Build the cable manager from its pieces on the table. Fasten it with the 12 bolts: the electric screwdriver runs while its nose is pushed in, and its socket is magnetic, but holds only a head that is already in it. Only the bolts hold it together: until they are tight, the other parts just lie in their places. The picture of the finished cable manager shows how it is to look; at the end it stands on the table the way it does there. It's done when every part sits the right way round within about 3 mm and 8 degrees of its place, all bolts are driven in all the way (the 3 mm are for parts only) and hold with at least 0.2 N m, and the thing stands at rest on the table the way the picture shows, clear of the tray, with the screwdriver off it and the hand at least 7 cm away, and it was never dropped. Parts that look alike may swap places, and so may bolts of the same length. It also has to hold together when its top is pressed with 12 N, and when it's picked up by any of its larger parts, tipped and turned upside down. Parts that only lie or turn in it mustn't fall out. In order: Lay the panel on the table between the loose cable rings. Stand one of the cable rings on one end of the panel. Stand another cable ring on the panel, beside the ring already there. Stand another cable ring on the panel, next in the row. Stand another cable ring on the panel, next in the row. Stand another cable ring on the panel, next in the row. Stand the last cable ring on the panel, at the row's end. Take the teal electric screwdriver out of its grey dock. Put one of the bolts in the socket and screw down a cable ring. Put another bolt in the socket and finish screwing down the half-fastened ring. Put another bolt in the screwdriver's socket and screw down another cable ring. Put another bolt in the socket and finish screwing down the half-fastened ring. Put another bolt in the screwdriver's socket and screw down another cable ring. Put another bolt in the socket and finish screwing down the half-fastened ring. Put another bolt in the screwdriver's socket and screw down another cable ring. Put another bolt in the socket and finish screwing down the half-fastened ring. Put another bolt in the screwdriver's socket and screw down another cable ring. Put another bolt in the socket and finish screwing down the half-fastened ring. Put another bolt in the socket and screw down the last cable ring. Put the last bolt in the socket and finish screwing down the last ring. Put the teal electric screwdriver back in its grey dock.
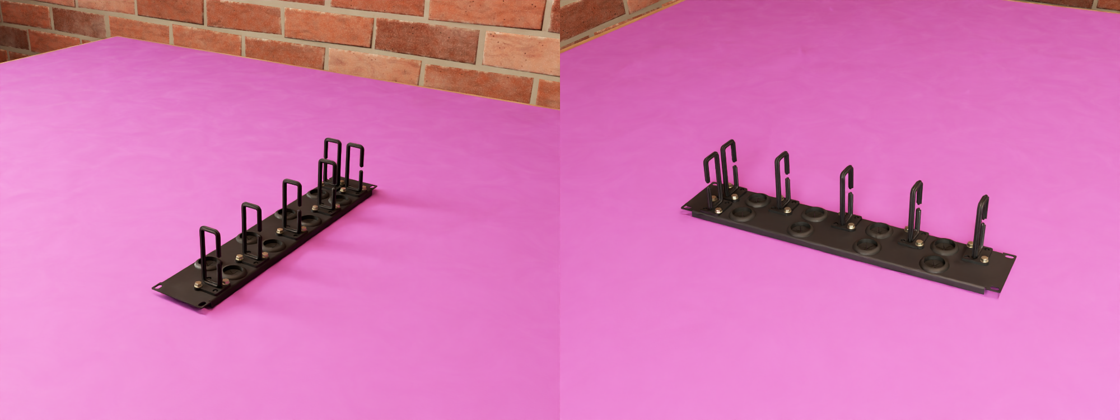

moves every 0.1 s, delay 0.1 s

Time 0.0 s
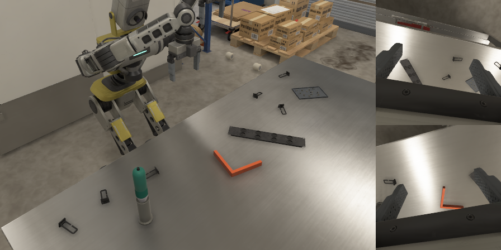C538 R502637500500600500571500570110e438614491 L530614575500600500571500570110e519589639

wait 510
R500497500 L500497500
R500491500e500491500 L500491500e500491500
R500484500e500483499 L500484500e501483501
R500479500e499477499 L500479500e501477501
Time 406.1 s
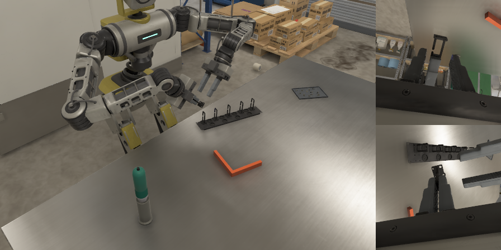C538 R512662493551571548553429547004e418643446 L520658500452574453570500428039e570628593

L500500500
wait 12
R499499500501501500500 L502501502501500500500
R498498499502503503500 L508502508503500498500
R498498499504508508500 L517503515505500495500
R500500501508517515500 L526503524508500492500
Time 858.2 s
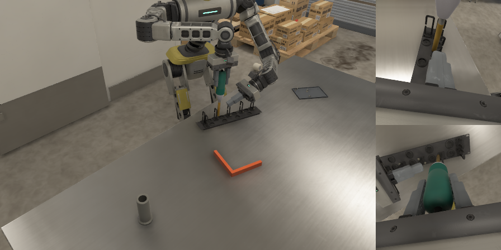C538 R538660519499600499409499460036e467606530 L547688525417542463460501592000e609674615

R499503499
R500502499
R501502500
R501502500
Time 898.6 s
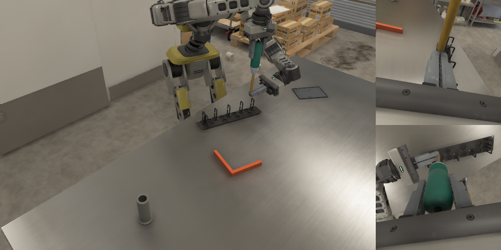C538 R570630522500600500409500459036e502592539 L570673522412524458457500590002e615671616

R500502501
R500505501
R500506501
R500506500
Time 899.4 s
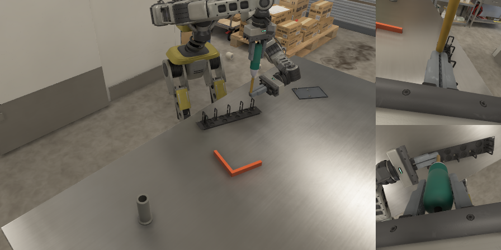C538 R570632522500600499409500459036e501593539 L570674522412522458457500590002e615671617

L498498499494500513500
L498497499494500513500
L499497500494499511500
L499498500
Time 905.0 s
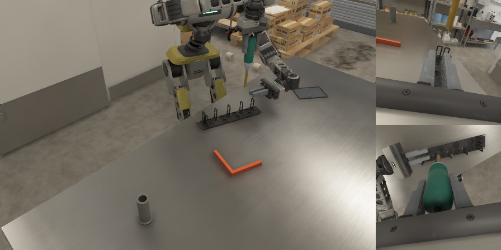C538 R561625522500600500409500459036e493590537 L571674524410503457457500590011e611675619

R455520498 L467511506509501480500
R457524497 L467512505509501481495
R461529497 L471513503507501484500
R465534497 L475516500505501489500
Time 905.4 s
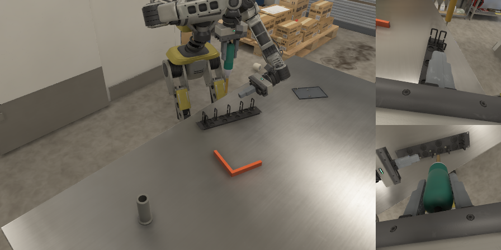C538 R542633521501600499409501459036e472595533 L558678526414533461459500591000e614674618

R475536498 L482518498503501494500
R486535499 L488517497
R495531500e492512499 L494515498
R499528500 L497513499
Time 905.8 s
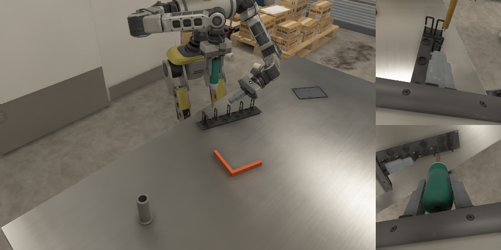C538 R531647520501600500409500459036e459603532 L550685526418544464460500591000e611673615

R501521501 L499509500
R501514500 L499511500
R501507500
hold
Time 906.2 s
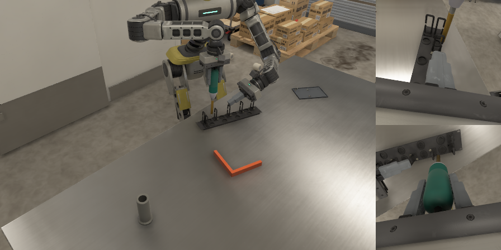C538 R530659520500600500409500459036e459607531 L549687526417542463460501591000e610674615

hold
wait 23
R500500499
R501501498
R502502498
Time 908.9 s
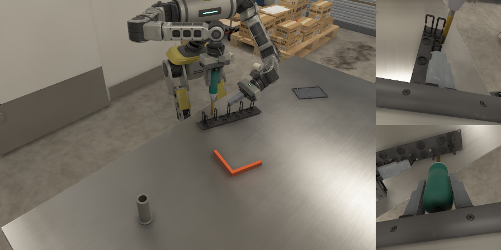C538 R530659520500600500409500459036e459607531 L549687526417542463460500591000e610674615

R503502499
R503502500
R502502499
R500503499
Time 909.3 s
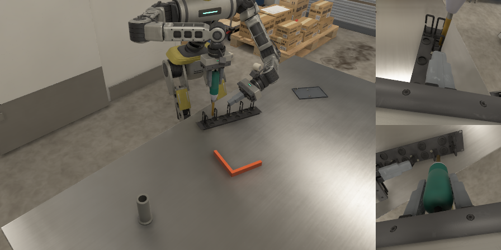C538 R532660520500600500409500460036e460608531 L549687526417542463460500591000e610674615

R500503499
R500502500
R501501500
R501501500
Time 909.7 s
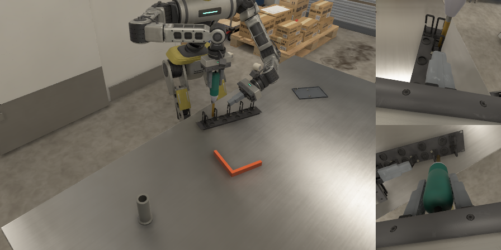C538 R532661520500600500409500460036e460608531 L549687526417542463460500591000e610674615

R500502500
R500502499
R500502499
R500501498
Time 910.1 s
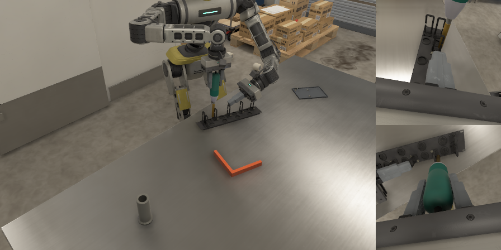C538 R532662520500600500409500459036e460609531 L549687526417542463460500591000e610674615

hold
hold
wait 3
R500500499
R500501499
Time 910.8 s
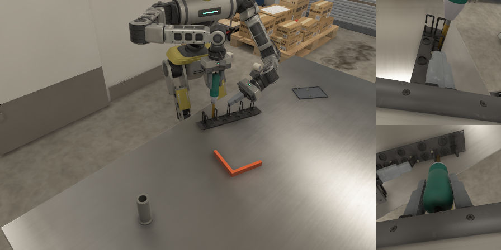C538 R532663520500600500409500459036e460609531 L549687526417542463460500591000e610674615

R500503499
R500504500
R500505500
R500507500
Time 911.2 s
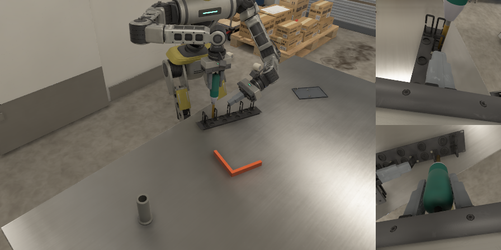C538 R532663520500600499409500459036e460609531 L549687526417542463460500591000e610674615

R500507499501500499500
hold
R500506499
hold
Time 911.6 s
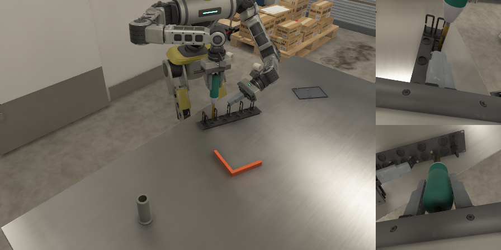C538 R532664520500600500409500459036e460609531 L549687526417542463460501591000e610674615

hold
hold
hold
hold
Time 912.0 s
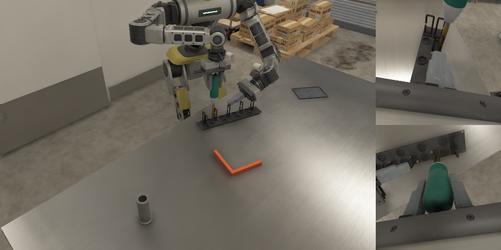C538 R532664520500600500409500459036e460609531 L549687526417542463460501591000e610674615

R500506499
hold
hold
hold
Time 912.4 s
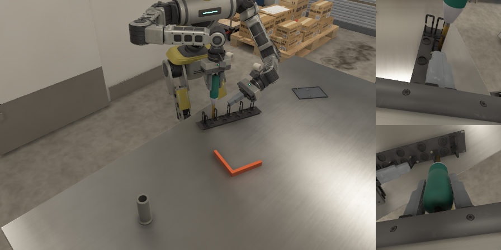C538 R532664520501600500409500459036e460610531 L549687526417542463460501591000e610674615

hold
hold
hold
hold
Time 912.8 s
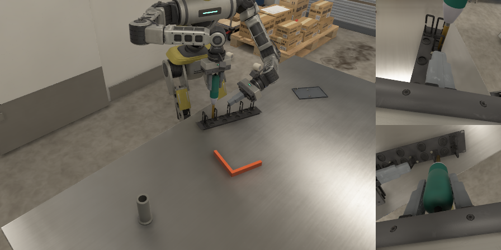C538 R532664520500600500409500459036e460610531 L549687526417542463460501591000e610674615

hold
hold
hold
hold
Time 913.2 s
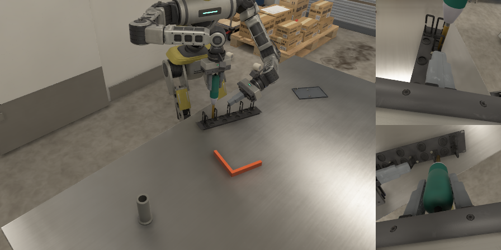C538 R532664520500600500409500459036e460610531 L549687526417542463460501591000e610674615

hold
hold
hold
hold
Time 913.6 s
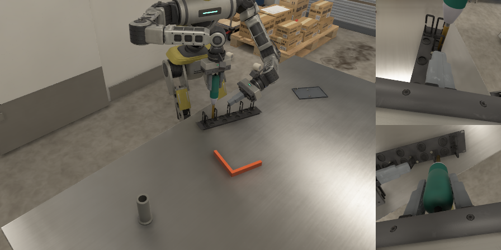C538 R532665520500600499409500459036e460610531 L549687526417542463460501591000e610674615

hold
hold
hold
hold
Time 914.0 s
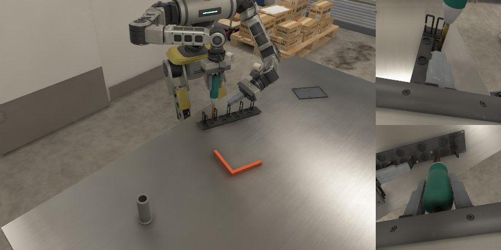C538 R532665520500600500409500459036e460610531 L549687526417542463460501591000e610674615

hold
hold
hold
hold
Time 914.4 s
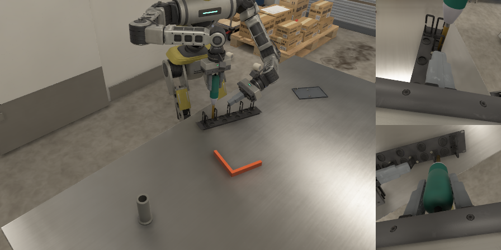C538 R532665520500600500409500459036e460610531 L549687526417542463460501591000e610674615

hold
hold
hold
hold
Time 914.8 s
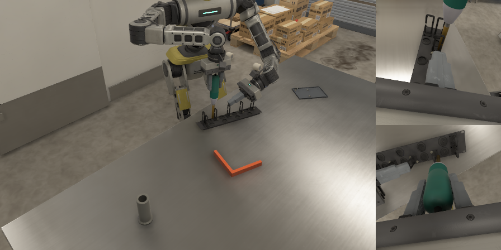C538 R532665520500600500409500459036e460610531 L549687526417542463460501591000e610674615

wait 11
R500502499
R500500499
R500499499
R500498499
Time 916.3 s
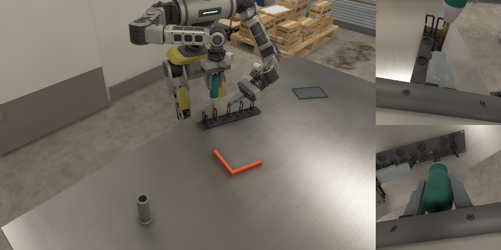C538 R532664520501600500409500459036e460610531 L549687526417542463460500591000e610674615

hold
hold
hold
hold
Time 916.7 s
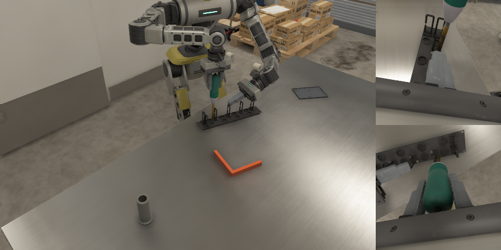C538 R532664520501600500409501459036e460610531 L549687526417542463460500592000e610674615

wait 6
R501496499
R501494499
R500491499
R498488500 L498510500
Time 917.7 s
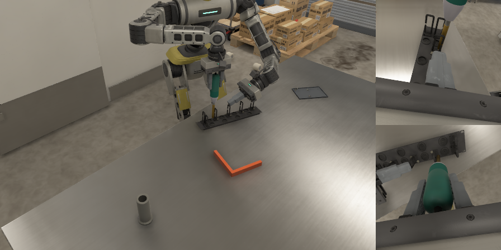C538 R532663520501600500409501459036e460609531 L549687526417542463460500592000e610674615

R498479500 L498509500
R499471501 L498506500
R503464500e506481502 L497500500
R512461499 L499493500501500498500
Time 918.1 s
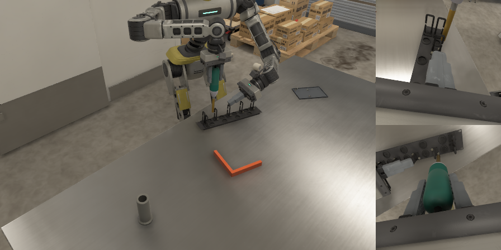C538 R531654521501600500409501459036e460605531 L549687526417543463460500591000e610674615

R525463499 L506484503499501496500
R536467501 L518481508496503493500
R541469500 L529483515494506488500
R540471499 L538487520493508484514
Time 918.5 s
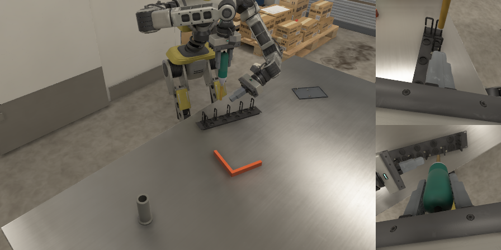C538 R541638520501600501409501459036e471597532 L552682527420547464462504592000e614671615

R537470499499500500500 L543494522493510482506
R534472501 L545499522493511482500
R526479501 L547502523493512482504e522486517
R516487501 L547504523494512482500
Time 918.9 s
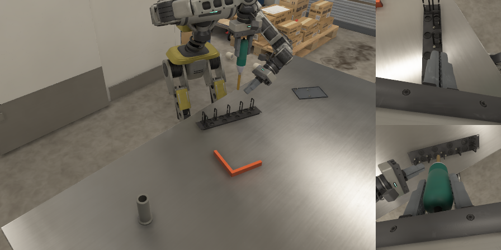C538 R558626520500600500409500459036e490590536 L570679536429564469478523595002e627663621

R507493500 L546506524495513482500
L547505523496514482504
L547504522496514483500
L547505521497514484500
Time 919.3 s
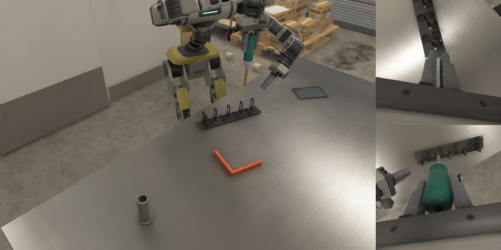C538 R562622520501600500409501459036e495589538 L591681547444579475505533594008e635656629

L548506522497515484500
L549506523498516484500
L549507523499516484500
L549509523500516484503
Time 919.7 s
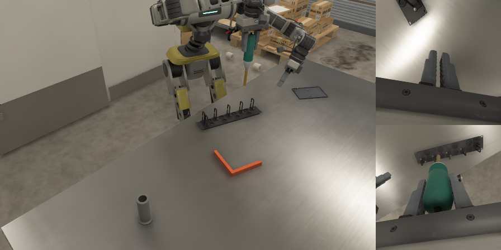C538 R562622520501600500409501459036e495589538 L612683556459590482534533588008e641649636

L548509523501516485500
L547508522501517485505
L546511522502517486500
L544515522502517486500
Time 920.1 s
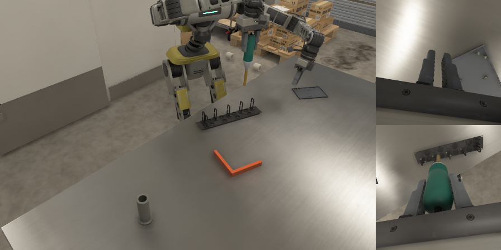C538 R562622520501600500409501459036e495589538 L633687566478597490561522576013e645643643

L544517521503516487500
L540517520504515488500
L530512515503512491500
L518508510502507494504
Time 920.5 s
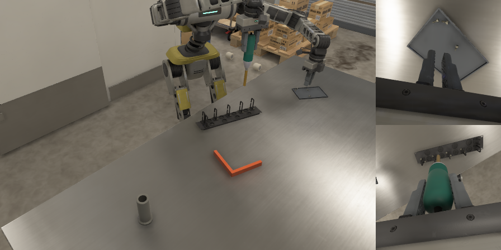C538 R562622520501600500409501459036e495589538 L652693575495600498580505559013e646640648

L508503505501503497500
L501501502500501499497
L499500500500500500500
hold
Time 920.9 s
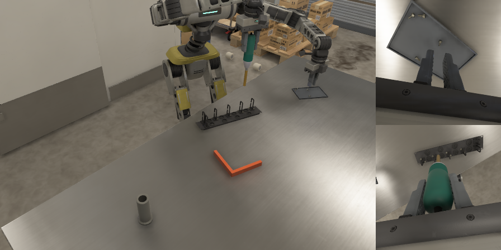C538 R562622520501600500409501459036e495589538 L657695578501600500585500553014e646639650

hold
hold
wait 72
L500501500500500500503
L500505501500498500500
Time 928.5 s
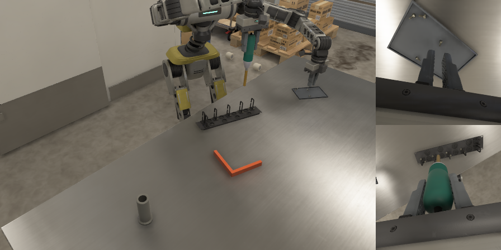C538 R562622520501600500409501459036e495589538 L657696578500600500584500554014e646639650

L501510502500497500492
L501514502500496500500
L501515501500495500500
L501512501
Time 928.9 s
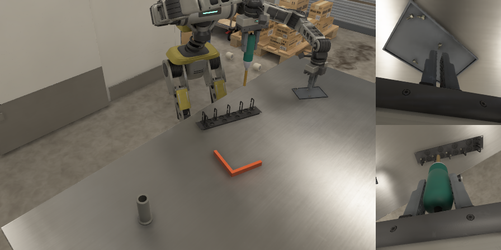C538 R562622520501600500409501459036e495589538 L657699579500600500582500557007e646640650

L501509500
L500507500
L500505500
L500503500
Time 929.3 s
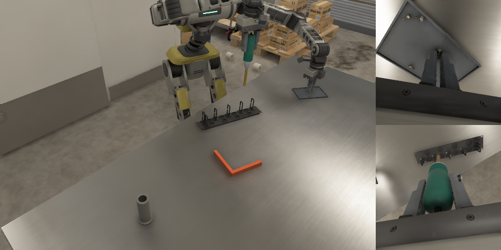C538 R562622520501600500409501459036e495589538 L657704579500600500581500559007e645642649

hold
L499500501
L499500501500499500503
L499500501500499500503
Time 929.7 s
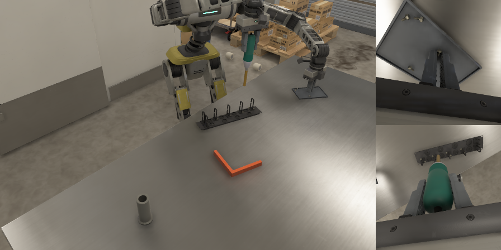C538 R562622520501600500409501459036e495589538 L657705579500600500581500559007e645642650

L499500500500500500497
hold
hold
hold
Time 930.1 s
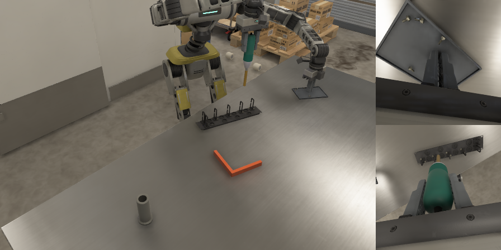C538 R562622520501600500409501459036e495589538 L657705579501600500580499560004e645642650

L500500500500500500495
hold
hold
hold
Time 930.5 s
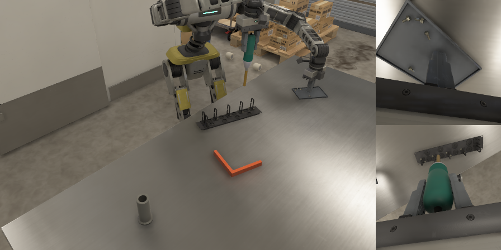C538 R562622520501600500409501459036e495589538 L657705579501600500580499560000e645642650

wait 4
L500500500500500500514
L500500500500500500510
hold
hold
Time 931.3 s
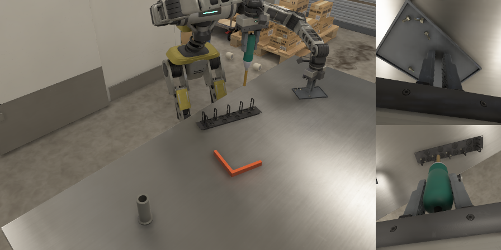C538 R562622520501600500409501459036e495589538 L657705579500600500580500560010e645642650

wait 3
L500495500
L500486500
L500480500
L500479500
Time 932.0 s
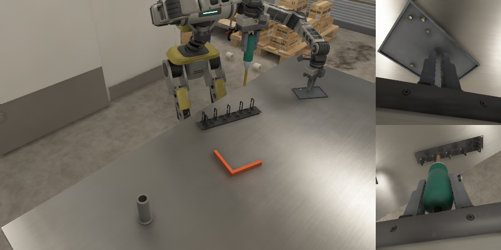C538 R562622520501600500409501459036e495589538 L657701579500600500580500560010e646641650

L500486500
L500494500
hold
hold
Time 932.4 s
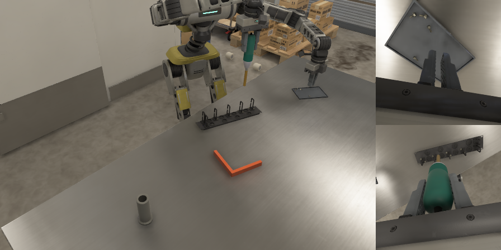C538 R562622520501600500409501459036e495589538 L657696579501600500580499560010e646639650

hold
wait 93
L499500500500499500504
L497500501500493500500
L493500502500485500500
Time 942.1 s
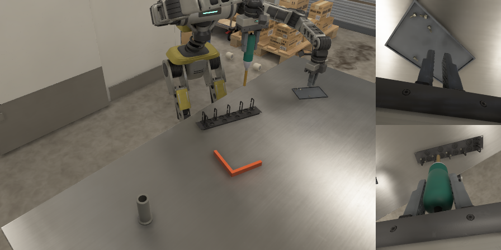C538 R562622520501600500409501459036e495589538 L657696579500600500579499561014e646639650

L489500504500477500500
L486500504499472500500
L488500504499476500500
L492500503500483500500
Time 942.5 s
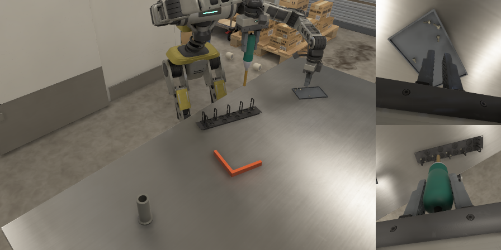C538 R562622520501600500409501459036e495589538 L652696580500600500553500585014e646639652

L496500501500491500500
L498500500
hold
hold
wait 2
